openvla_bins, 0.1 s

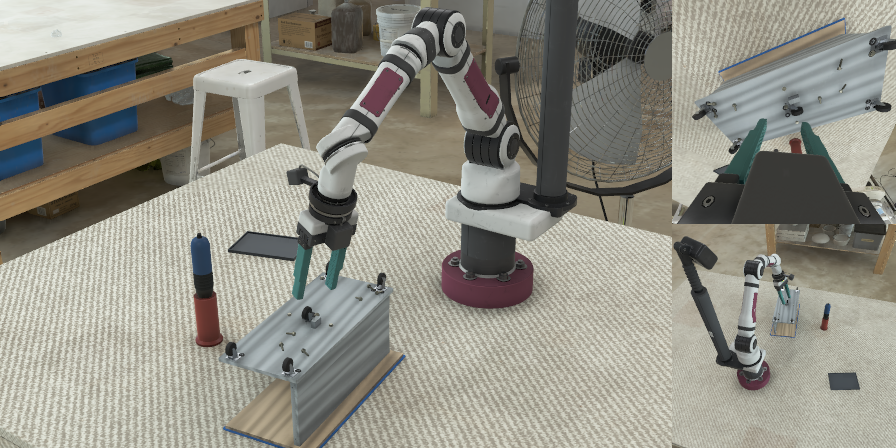R -32 94 1525, -17 81 56, -81 21 -54, 50. Camera 887, -3 -91 -41

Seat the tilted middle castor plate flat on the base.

127 129 127 126 129 122 160
